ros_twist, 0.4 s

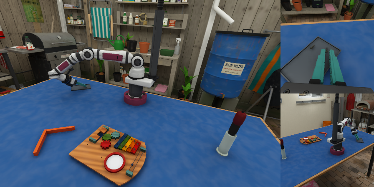R 19 -447 29, -79 21 -58, 25 97 0, 10. Camera 786 292 485, -85 -28 -46, -34 94 7

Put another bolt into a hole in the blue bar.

twist: {linear: {x: -0.020, y: 0.004, z: -0.020}, angular: {x: 0.00, y: 0.00, z: 0.00}}
gripper: {position: 0.010}
